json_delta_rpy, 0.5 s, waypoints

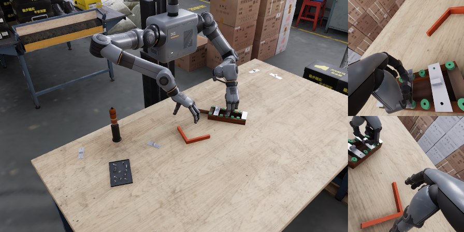R 496 -289 134, 0 0 -100, 87 50 0, 96, tips 17 -13 122, 29 106 123, 6 107 125, -18 107 121. L 536 -6 52, 0 0 -100, -83 56 0, 0, tips 17 -36 107, 25 -55 109, 6 -44 66, -13 -42 59. Base. Camera 1363 -1083 991, -62 51 -59, 64 77 -1

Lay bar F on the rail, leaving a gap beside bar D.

{"right": {"position": {"x": 0.0, "y": 0.3, "z": 0.1}, "thumb": {"thumb_x": -0.1, "thumb_y": 0.1, "thumb_z": 0.0}, "index": {"index_x": 0.0, "index_y": -0.1, "index_z": 0.0}, "middle": {"middle_x": 0.0, "middle_y": -0.1, "middle_z": 0.0}, "ring": {"ring_x": 0.0, "ring_y": -0.1, "ring_z": 0.0}}, "left": {"position": {"x": -1.0, "y": -0.9, "z": -10.7}, "rotation": {"roll": 0.1, "pitch": 0.0, "yaw": -2.8}, "thumb": {"thumb_x": 0.4, "thumb_y": -3.1, "thumb_z": -1.0}, "index": {"index_x": 0.0, "index_y": 2.0, "index_z": -1.3}, "middle": {"middle_x": 0.0, "middle_y": 0.0, "middle_z": 1.6}, "ring": {"ring_x": 0.0, "ring_y": 0.5, "ring_z": 1.7}}}
